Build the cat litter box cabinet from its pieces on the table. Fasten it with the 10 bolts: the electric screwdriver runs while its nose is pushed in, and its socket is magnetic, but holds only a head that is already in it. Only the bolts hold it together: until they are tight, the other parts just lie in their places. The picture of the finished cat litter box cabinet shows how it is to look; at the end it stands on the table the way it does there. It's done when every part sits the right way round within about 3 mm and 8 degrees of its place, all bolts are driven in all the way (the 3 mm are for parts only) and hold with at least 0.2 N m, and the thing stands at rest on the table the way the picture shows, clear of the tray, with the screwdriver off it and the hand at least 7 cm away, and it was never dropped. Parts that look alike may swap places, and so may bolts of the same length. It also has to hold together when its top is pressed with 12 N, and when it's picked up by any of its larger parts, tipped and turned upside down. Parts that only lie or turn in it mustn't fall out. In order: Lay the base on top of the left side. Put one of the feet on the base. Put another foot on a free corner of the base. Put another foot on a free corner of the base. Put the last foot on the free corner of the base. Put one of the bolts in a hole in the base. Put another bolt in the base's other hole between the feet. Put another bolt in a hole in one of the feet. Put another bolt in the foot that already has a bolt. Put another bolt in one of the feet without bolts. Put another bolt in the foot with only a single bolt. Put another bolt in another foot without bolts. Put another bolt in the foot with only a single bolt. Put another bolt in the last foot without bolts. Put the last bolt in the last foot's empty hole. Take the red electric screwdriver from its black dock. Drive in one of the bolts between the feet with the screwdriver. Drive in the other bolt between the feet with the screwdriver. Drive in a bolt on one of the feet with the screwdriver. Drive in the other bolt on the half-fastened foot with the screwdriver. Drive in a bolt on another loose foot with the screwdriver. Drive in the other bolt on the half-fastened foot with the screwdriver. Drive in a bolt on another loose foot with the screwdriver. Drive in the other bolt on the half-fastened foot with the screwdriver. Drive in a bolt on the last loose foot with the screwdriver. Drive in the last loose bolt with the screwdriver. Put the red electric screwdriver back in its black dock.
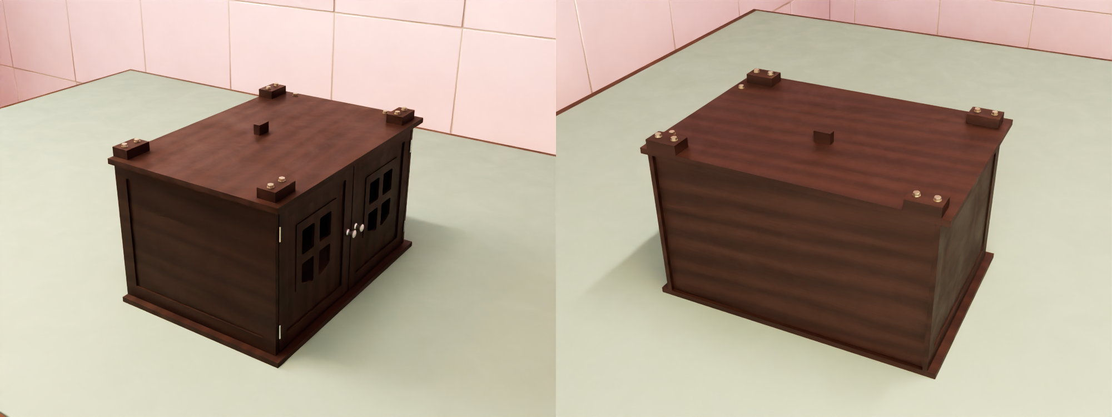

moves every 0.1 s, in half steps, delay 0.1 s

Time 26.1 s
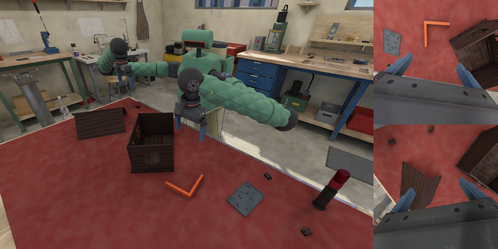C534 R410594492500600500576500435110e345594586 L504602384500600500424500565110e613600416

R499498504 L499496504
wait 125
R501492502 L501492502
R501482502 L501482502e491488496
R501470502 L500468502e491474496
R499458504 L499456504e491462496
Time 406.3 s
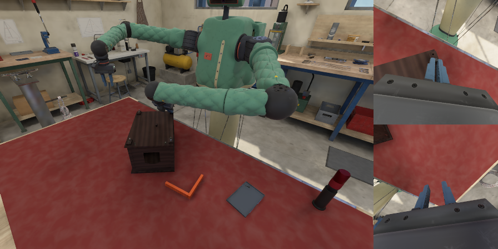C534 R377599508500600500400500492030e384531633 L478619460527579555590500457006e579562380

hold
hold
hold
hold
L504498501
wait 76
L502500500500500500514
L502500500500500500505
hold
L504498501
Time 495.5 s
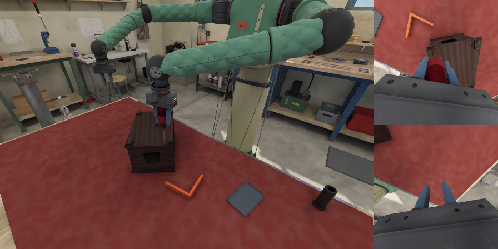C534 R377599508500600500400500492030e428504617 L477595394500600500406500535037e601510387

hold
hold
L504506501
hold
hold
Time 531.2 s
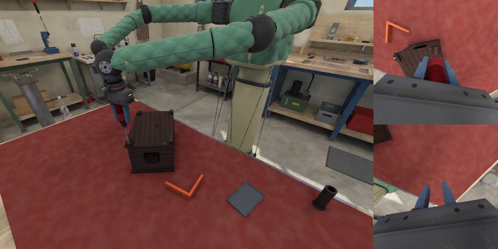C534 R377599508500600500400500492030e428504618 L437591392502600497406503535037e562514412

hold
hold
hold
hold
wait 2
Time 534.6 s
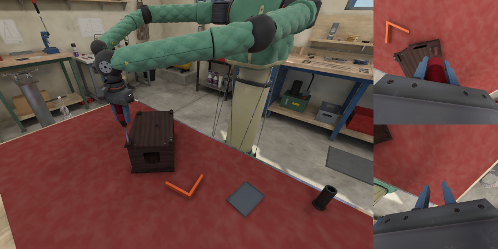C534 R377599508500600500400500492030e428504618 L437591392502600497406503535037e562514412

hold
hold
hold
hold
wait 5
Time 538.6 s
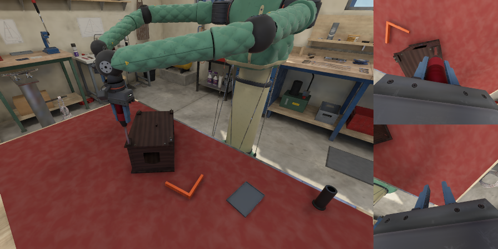C534 R377599508500600500400500492030e428504618 L437591392502600497406503535037e562514412

L498504508
L500502508
L502502509
hold
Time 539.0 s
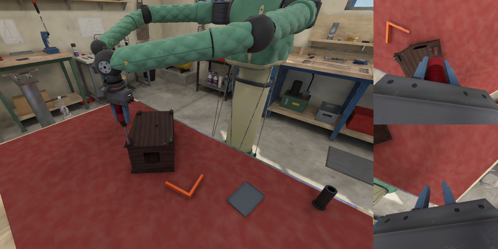C534 R377599508500600500400500492030e428504618 L437591391502600497406503535037e561514412

L502504509
hold
hold
hold
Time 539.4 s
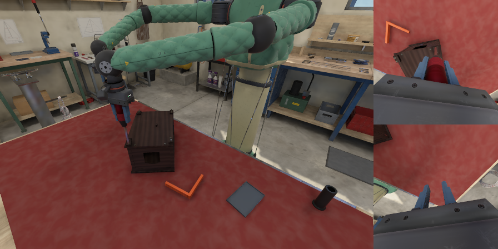C534 R377599508500600500400500492030e428504618 L437591391502600497406503535037e562514412

hold
hold
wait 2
L500502508
L499502506
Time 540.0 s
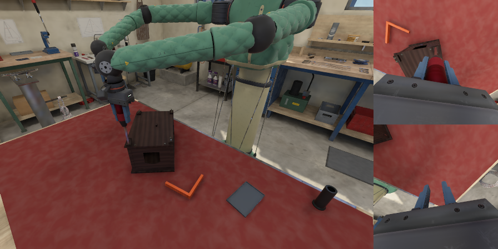C534 R377599508500600500400500492030e428504618 L437591391502600497406503535037e562514412

L501502504
L502504507
L504502509
L505502512
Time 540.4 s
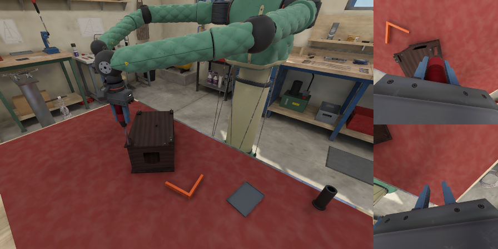C534 R377600508500600500400500492030e428504618 L437592391502600498406502535037e562514412

L505502512
L503504513
hold
L499502514
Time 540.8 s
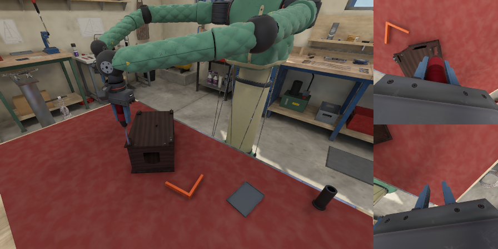C534 R377599508500600500400500492030e428504618 L438592391501600497406502535036e563514411

hold
L497504512
L496504507
L496502507
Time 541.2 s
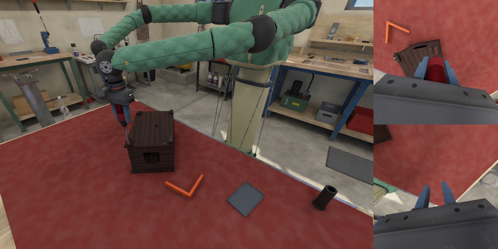C534 R377599508500600500400500492030e428504618 L438592392502600497406503535037e562514412

L497502505
hold
L499504504
L501504502
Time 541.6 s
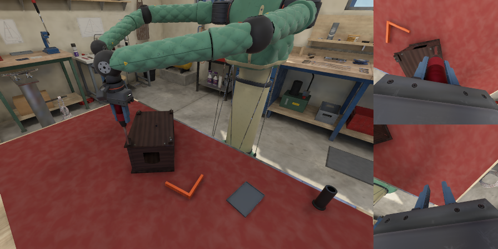C534 R377599508500600500400500492030e428505618 L437592392503600498406504535037e561514413

L503502505
L504502509
hold
L502504509
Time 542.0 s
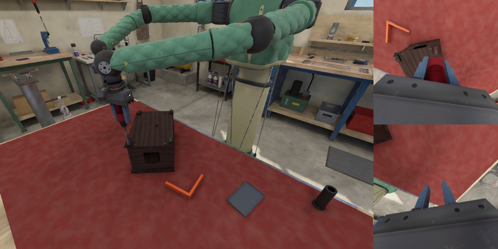C534 R377599508500600500400500492030e428505618 L437592392502600498406503535037e561514412

hold
hold
hold
hold
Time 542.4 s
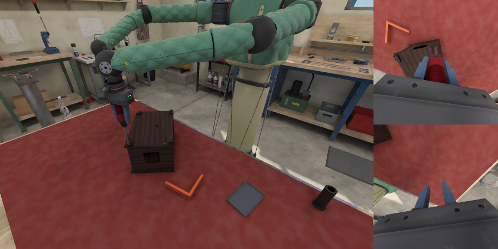C534 R377599508500600500400500492030e428504618 L437592392502600498406503535037e562514412

hold
hold
hold
hold
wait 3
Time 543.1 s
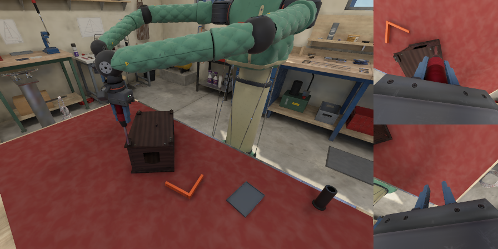C534 R377599508500600500400500492030e428504618 L437592392502600498406503535037e562514412

hold
hold
hold
hold
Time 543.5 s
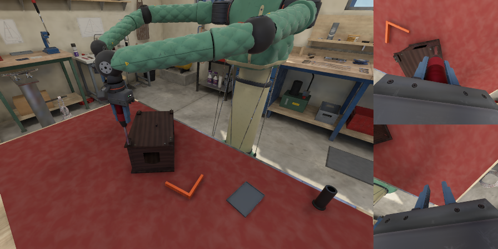C534 R377599508500600500400500492030e428504618 L437592392502600498406503535037e562514412

L500504508
hold
hold
hold
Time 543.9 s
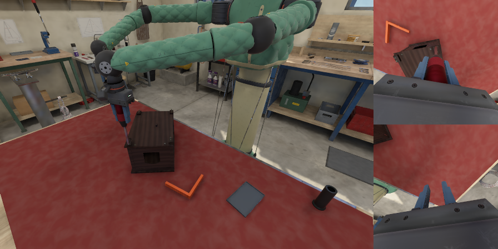C534 R377599508500600500400500492030e428504618 L437592392502600498406503535037e562514412

hold
hold
hold
hold
